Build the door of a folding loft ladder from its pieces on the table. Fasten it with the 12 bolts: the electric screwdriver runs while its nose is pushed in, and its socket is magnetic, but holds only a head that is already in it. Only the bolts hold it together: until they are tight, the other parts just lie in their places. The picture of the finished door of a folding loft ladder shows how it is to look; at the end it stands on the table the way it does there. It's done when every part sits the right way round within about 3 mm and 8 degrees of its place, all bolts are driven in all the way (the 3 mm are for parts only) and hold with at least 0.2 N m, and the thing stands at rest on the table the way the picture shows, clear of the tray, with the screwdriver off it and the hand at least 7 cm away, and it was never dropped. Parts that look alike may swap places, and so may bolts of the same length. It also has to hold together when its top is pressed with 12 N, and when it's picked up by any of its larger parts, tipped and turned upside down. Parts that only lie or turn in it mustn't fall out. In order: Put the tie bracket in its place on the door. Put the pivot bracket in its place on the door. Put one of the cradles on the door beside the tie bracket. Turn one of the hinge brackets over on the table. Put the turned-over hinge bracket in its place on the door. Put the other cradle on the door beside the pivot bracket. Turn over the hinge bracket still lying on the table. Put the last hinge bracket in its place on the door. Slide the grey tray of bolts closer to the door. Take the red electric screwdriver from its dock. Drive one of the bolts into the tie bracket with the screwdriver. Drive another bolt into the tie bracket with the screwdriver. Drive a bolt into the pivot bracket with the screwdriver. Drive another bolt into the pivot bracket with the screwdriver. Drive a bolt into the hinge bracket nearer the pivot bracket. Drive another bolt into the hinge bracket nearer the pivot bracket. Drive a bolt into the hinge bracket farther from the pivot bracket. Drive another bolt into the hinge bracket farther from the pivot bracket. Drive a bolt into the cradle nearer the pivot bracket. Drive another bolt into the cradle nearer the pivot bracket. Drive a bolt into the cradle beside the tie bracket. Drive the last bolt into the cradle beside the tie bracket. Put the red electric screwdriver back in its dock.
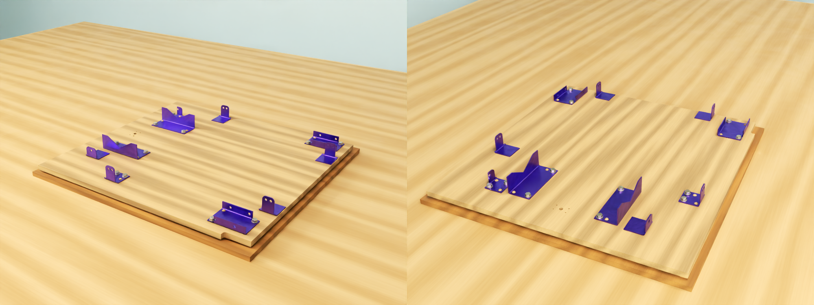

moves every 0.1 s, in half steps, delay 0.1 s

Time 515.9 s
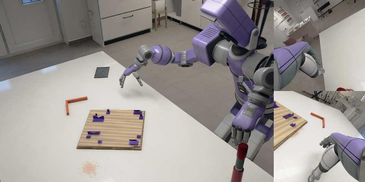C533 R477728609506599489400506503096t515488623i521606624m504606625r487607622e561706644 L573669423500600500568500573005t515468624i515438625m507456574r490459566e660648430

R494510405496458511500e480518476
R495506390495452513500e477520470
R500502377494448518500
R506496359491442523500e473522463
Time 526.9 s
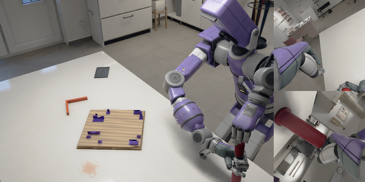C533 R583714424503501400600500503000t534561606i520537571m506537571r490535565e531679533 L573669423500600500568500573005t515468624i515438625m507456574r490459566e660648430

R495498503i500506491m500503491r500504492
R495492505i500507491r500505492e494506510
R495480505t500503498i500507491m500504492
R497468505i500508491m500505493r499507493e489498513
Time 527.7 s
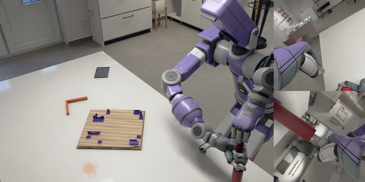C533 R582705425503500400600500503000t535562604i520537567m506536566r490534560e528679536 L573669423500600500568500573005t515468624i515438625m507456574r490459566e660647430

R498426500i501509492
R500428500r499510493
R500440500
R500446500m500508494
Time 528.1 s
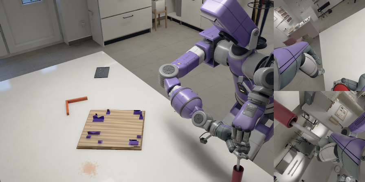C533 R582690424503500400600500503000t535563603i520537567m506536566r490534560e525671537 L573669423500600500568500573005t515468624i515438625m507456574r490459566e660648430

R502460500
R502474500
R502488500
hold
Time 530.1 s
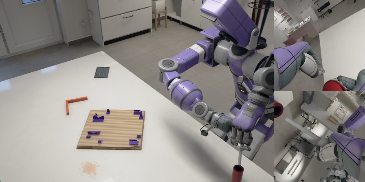C533 R582681424503501400600500503000t535563603i520537567m505537567r491535561e524665538 L573669423499600500568500573005t515468624i515438625m507456574r490459566e660648431

B503484500
B503480500
B503476501
R499498504 B504473501
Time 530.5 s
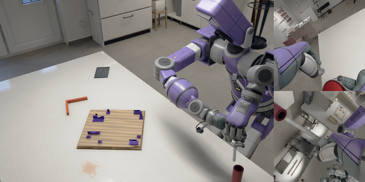C533 R577681429503501400600500503000t535563603i520537567m505537567r491535561e520665543 L569669428499600500568500573005t515468624i515438625m507456574r490459566e655648436

Rr498510493 B505470500
B505468500
B505467500
B505465501
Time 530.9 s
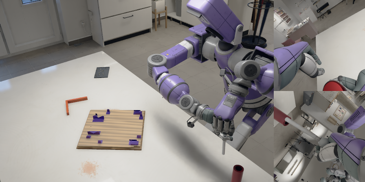C533 R569681439503500400600500503000t535563603i520537567m505537567r490535561e511665552 L560669438500600500568500574005t515468624i515438625m507456574r490459566e647648445

B505463501
B506461501
B506460500
Rr500509492 B506460500
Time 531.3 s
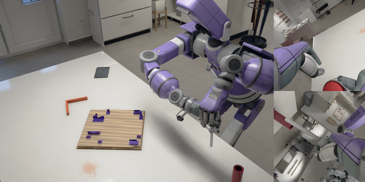C533 R559681451503500400600500503000t535563603i520537567m505537567r490535561e501665564 L551669449499600500568500574005t515468624i515438625m507456574r490459566e638648457

B506460500
B506461501
B506461501
B506463500
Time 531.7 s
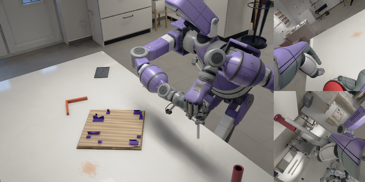C533 R548681464503501400600500503000t535563603i520537567m505537567r491534561e490665577 L540669462500600500567500574005t515468624i515438625m507456574r490459566e626648470

B505465500
B505466500
B505469501
B505472501
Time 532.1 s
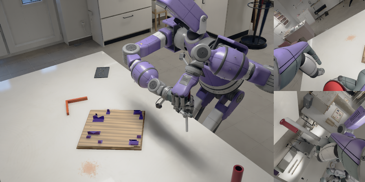C533 R538681475503500400600500503000t535563603i520537567m505537567r491534561e480665588 L530669474500600500567500574005t515468624i515438625m507456574r490459566e617648481

Rr499510493 B504475500
B503478500
B502481500
B502485500
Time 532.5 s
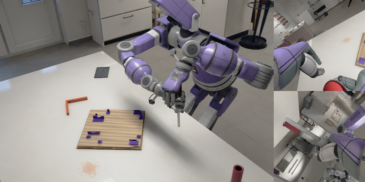C533 R531681483503500400600500503000t535563603i520537567m505537567r491535561e473665596 L522669482500600500567500574005t515468624i515438625m507456574r490459566e609648490

B502489500
B501493500
hold
hold
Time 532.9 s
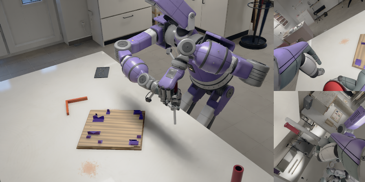C533 R527681487504500400600500504000t535563603i520537567m505537567r490535561e469665600 L519669486500600500567500574005t515468624i515438625m507456574r490459566e606648494

hold
hold
hold
Ri501509493
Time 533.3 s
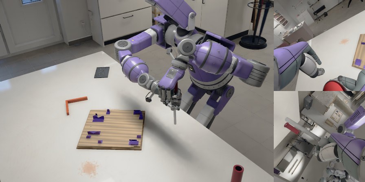C533 R528681487504500400600500504000t535563603i520537567m505537567r490535561e470665600 L519669486500600500567500574005t515468624i515438625m507456574r490459566e606648494

hold
hold
Ri501508492
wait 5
Ri500508492
hold
Rr499509492
hold
hold
hold
hold
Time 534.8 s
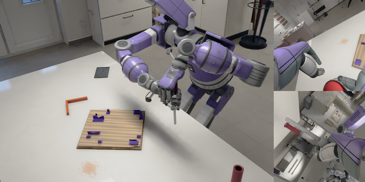C533 R528681487503500400600500503000t535563603i520537567m506537567r491535561e469665600 L519669486500600500567500574005t515468624i515438625m507456574r490459566e606648494

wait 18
Rr500510493
hold
hold
Rm499508494
hold
Rr499510493
Rm500508494
hold
hold
hold
hold
hold
hold
Rr499509492
hold
Rm501508493
hold
hold
hold
Rm500508494
hold
hold
Rr498510493
hold
hold
hold
hold
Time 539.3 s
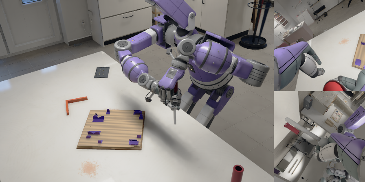C533 R528681487503500400600500503000t535563603i520537567m505537567r490535561e469665600 L519669486500600500567500574005t515468624i515438625m507456574r490459566e606648494

Rm499508494r500510493
hold
hold
hold
Rm500508493r499509492
hold
hold
hold
hold
Rm501508494
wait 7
Rm500508493
hold
hold
Rm499508494
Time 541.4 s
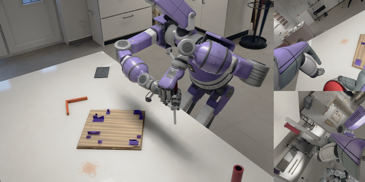C533 R528681487503500400600500503000t535563603i520537567m505537567r490534561e469665600 L519669486500600500567500574005t515468624i515438625m507456574r490459566e606648494

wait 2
R499498504504500501500
R494496512509498504500
R487494525516496507500i500508491
R477494544521494510500
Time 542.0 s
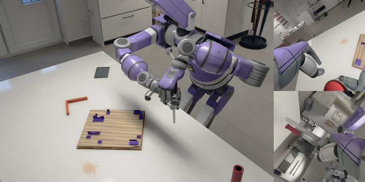C533 R527681489504504400600502504000t535563603i520537567m505537567r490534561e469663600 L519669486500600500567500574005t515468624i515438625m507456574r490459566e606648494

R468496565523492511500
R455498582524490513500
R450500594521490512500m501508494
R449502598519490510500i500508492
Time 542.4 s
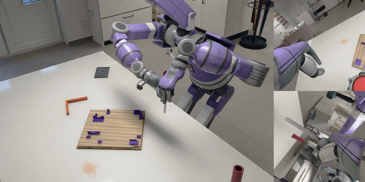C533 R520681503509519402599509511000t535563603i520537567m505537567r490534560e465643609 L519669486500600500567500574005t515468624i515438625m507456574r490459566e606648494

R449504600518488508500e496422573
R448506602516488509500e502428571
R450508604516490509500r499510493e499448576
R451508600516490509500e494470579
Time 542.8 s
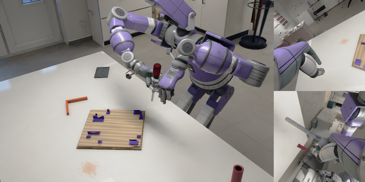C533 R509683525515530406597514520000t535563603i520537567m506537567r490534560e463628625 L519669486499600500567500574005t515468624i515438625m507456574r490459566e606648494

R451512600516490509500e490484582
R455514599516490509500e490494582
R459518598517490510500e492504582
R457520598515488511500e495512583
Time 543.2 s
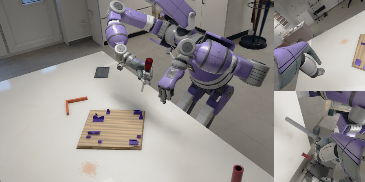C533 R500685545519540410595517527000t535563603i520537567m506537567r490535561e460625643 L519669486500600500567500574005t515468624i515438625m507456574r490459566e606647494

R455520599515488511500i501508492r500510493e497518585
R457518596514490509500m499508494e501524584
R457520598515490511500e503532585
R455522599515490511500e506542587
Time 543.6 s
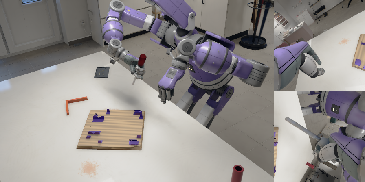C533 R491690566522549415591521536000t535563603i520537567m505537567r491535561e460629661 L519669486500600500567500574005t515468624i515438625m507456574r490459566e606648494

R455524599515490511500e509550584
R458528600515490511500r499510493e513556581
R458528600513490511500e518558578
R457526598513492511500e525556572
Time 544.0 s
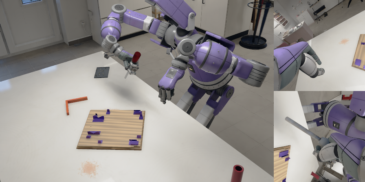C533 R482695587524557421586525544000t535563603i520537567m505537567r491535561e461639679 L519669486499600500567500574005t515468624i515438625m507456574r490459566e606648494

R457528598513492511500m500508494e527554565
R458528600513490511500
R458528602513490511500
R460532602512492509500
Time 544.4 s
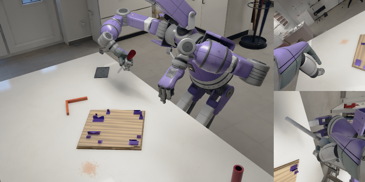C533 R473701608523565427581528551000t535563603i520537567m505537567r491535561e467650694 L519669486500600500567500574005t515468624i515438625m507456574r490459566e606647494

R461530599513492511500
R459532598513490511500r498509493
R457532598511490512500m501508493
R456534601511492512500
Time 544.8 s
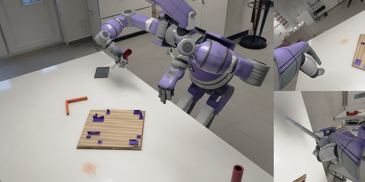C533 R464708629523571434575530558000t535563603i520537567m505537567r490535561e475655704 L519669486500600500567500574005t515468624i515438625m507456574r490459566e606647494

R458534600511492512500
R459534598511492512500
R458534600511490512500m500508494
R459534598511490512500
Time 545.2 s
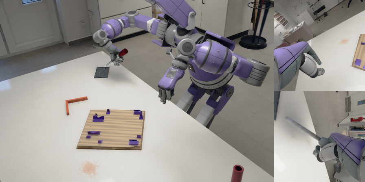C533 R456715649520577439569533564000t535563603i520537567m506537567r490535561e482659710 L519669486500600500567500574005t515468624i515438625m507456574r490459566e606647494

R460534593511492512500e520516514
R460536591511492512500r500510493
R462536591511492510500
R466534582509494510500m499508494
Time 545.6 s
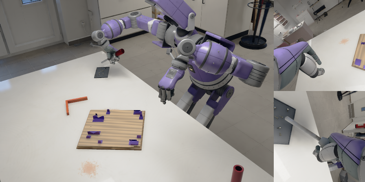C533 R447722669518581445562534570000t535563603i520537567m506537567r491535561e486662713 L519669486500600500567500574005t515468624i515438625m507456574r490459566e606648494

R472532572509494510500
R475530559506494509500
R481524543505496505500
R488518529505498503500
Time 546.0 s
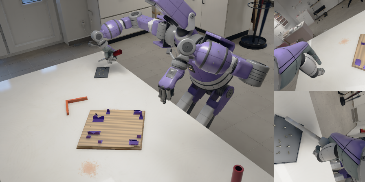C533 R441729683515584448557535574000t535563603i520538567m505537567r491535561e487662714 L519669486500600500567500574005t515468624i515438625m507456574r490459566e606648494

R494510518
hold
R499500502500500502500
R500498500m500508494
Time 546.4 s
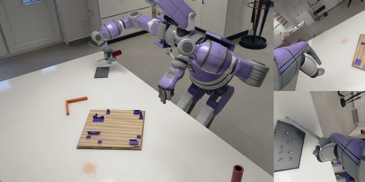C533 R440731686515585449557535575000t535563603i520538567m505537567r491535561e487662714 L519669486500600500567500574005t515468624i515438625m507456574r490459566e606648494

Rr498509492
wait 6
Rr500510493
Rm501508494
hold
hold
hold
hold
hold
Rm499508494
hold
hold
Rr498510493
hold
hold
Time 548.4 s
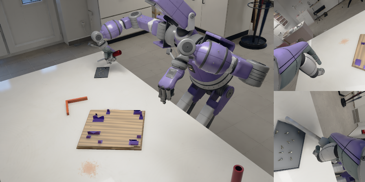C533 R440731686514585449556535575000t535563603i520538567m505537567r490535560e487662714 L519669486500600500567500574005t515468624i515438625m507456574r490459566e606648494

hold
hold
hold
hold
hold
Rr500510493
hold
hold
hold
hold
hold
hold
Rm501508493
hold
hold
hold
Rr498509493
hold
Rm499508494
hold
hold
hold
hold
hold
Rr500510493
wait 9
Ri501508492m501508494
hold
hold
Rm500508494r498509493
hold
hold
hold
hold
Rm499508494
hold
hold
Rr500510493
hold
hold
R499494494500504498500
R495486487496508499500
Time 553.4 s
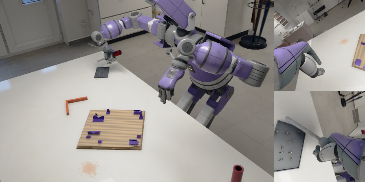C533 R440731686514585449556535575000t535563603i520538567m505537567r491535560e487662714 L519669486500600500567500574005t515468624i515438625m507456574r490459566e606648494

R488476474491520498500m500508494
R480466459485532495500
R471458445478546495500
R463454437472558494500
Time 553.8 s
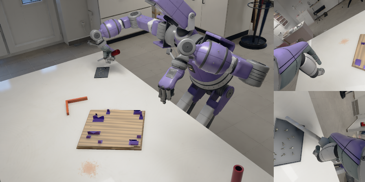C533 R437727680508581442567538564000t535563603i520538567m505537567r491535560e486662713 L519669486500600500567500574005t515468624i515438625m507456574r490459566e606648494

R458456434467566497500
R453464437465570500500
R453474449467570501500r498509493
R454480459467570501500e531516519
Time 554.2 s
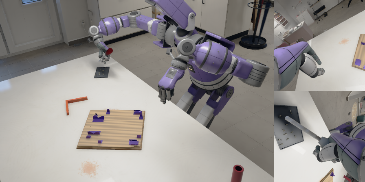C533 R428718666480567428587546519000t535563603i520538567m505537567r491535560e486661713 L519669486500600500567500574005t515468624i515438625m507456574r490459566e606648494

R456488471468570505500 Le500498500
R460494478469572507500e551528527
R466502485469570509500 Le502494501
R475516491474564510500i500507491e559536523
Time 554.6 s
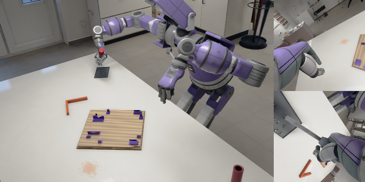C533 R416714659442549435581547464000t535563603i520538567m505537567r490535560e493664717 L519669486499600500567501574005t515468624i515438625m507456574r490459566e606648494

R481518496480556511500
R487524497483542508500
R494522501491526504500r500509493
R496512501495514503500
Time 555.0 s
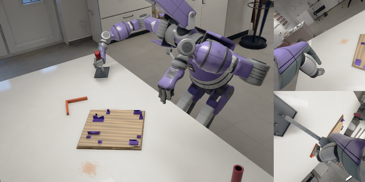C533 R411718659418536456557542429000t535563603i520538567m505537567r490535560e502669721 L519669486500600500567500574005t515468624i515438625m507456574r490459566e606647494

R500506500
hold
hold
Rm501508494
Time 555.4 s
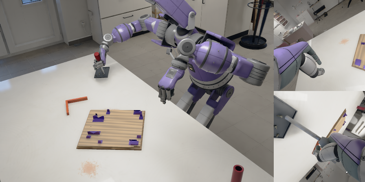C533 R410719659415534460551541425000t535563603i520538567m506537567r491535560e503670721 L519669486500600500567500574005t515468624i515438625m507456574r490459566e606647494

hold
hold
Rm500508494
hold
Ri501507492
hold
hold
Rm499508494
hold
hold
R500500502500500498500
hold
Rr499510493
hold
hold
hold
Rm500508494
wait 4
R501496504498500499500r498510494
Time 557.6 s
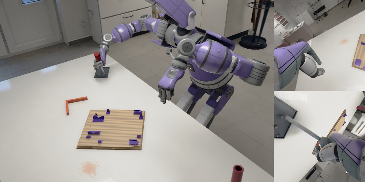C533 R410719659415534460551541425000t535563603i520538567m505537567r491535560e503670721 L519669486500600500567500574005t515468624i515438625m507456574r490459566e606647494

R502494510492500500500
R504492518484500504500
R503490522479500505500e519520504
R505488523477500505500e515514503
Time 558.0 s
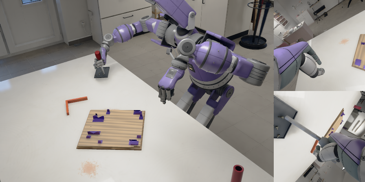C533 R411718662414529458551536422000t535563603i520538567m505537567r490535561e506673721 L519669486500600500567500574005t515468624i515438625m507456574r490459566e606647494

R506488525477500505500e515512503
R504488526477500505500i500507491e511510502
R502490526477498505500r500509493e506508501
R502490524479498505500e500504500
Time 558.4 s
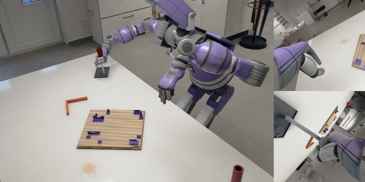C533 R412716667413518453550524417000t535563603i520538567m505537567r490535561e509676722 L519669486500600500567500574005t515468624i515438625m507456574r490459566e606647494

R501492522481500505500e498502499
R502498516486500503500
R502504508e494496499
R503510503
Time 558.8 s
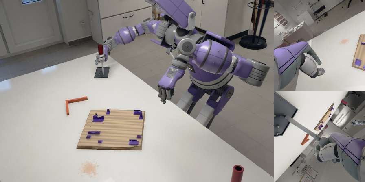C533 R412714671413509451550515415000t535563603i520538567m505537567r491535560e509677722 L519669486500600500567500574005t515468624i515438625m507456574r490459566e606647494

R500506502500502498500e496490501
R504506509500508498500
R509504521500516498500
R512504532502522500500
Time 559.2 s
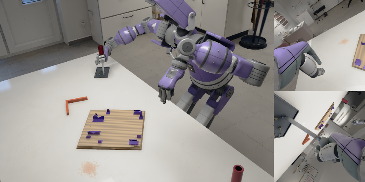C533 R412715672412509454547515413000t535563603i520538567m505537567r491535560e509675722 L519669486500600500567500574005t515468624i515438625m507456574r490459566e606647494

R513504538500526500500m501508494
R513504538500526500500
R513504538500526500500i501507492
R511502540500528500500m500508494
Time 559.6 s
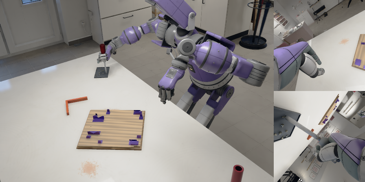C533 R414715680405510471531515406000t535563603i520538567m506537567r491535560e518676724 L519669486500600500567500574005t515468624i515438625m507456574r490459566e606647494

R511504540500528500500
R508504541500528500500
R504504542500528502500
R502504543500528500500
